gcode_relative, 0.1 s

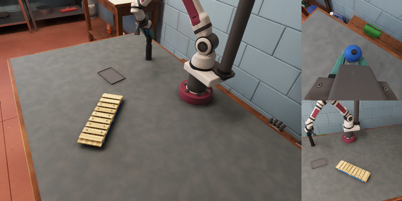R 18 -441 153, -51 -28 -81, -48 88 0, 35. Camera 667 580 685, -42 -63 -66, -85 53 4

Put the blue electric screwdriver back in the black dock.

G91 G1 X0.2 Y0.8 Z-0.8 A-0.2 B-0.2 C0.0 S0.0
